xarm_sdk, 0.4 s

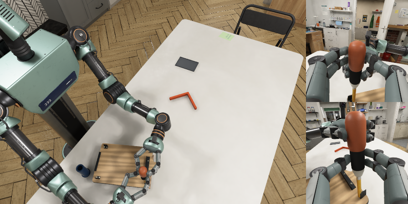R 648 -112 208, 19 98 -3, 98 -19 -1, 23, tips 0 -19 144, 12 21 146, -12 21 146. L 649 -98 257, 16 -99 1, -99 -16 3, 27, tips 0 22 144, 12 -22 146, -12 -23 146. Base. Camera 833 -250 1088, -32 46 -83, 86 51 -5
right.set_servo_cartesian([647.8, -111.9, 208.5, -166.0, -88.0, 65.0])
right.set_gripper_position(152)
right.move_thumb(0.0, -18.9, 144.2)
right.move_index(11.5, 20.7, 145.7)
right.move_middle(-11.5, 20.7, 146.0)
left.set_servo_cartesian([649.2, -97.9, 256.9, 76.8, -88.0, 22.4])
left.set_gripper_position(184)
left.move_thumb(0.0, 22.0, 144.4)
left.move_index(11.5, -22.3, 146.0)
left.move_middle(-11.5, -22.6, 146.1)
base.move(0.0, 0.0, 0.0)

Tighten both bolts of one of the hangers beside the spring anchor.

right.set_servo_cartesian([647.8, -112.2, 208.9, -163.9, -88.1, 63.0])
right.set_gripper_position(53)
right.move_thumb(0.0, 11.1, 128.2)
right.move_index(11.5, -4.2, 134.8)
right.move_middle(-11.5, -5.8, 135.0)
left.set_servo_cartesian([649.0, -97.6, 256.0, 79.0, -87.9, 20.0])
left.set_gripper_position(87)
left.move_thumb(0.0, -9.1, 129.2)
left.move_index(11.5, 2.2, 136.2)
left.move_middle(-11.5, 4.3, 135.2)
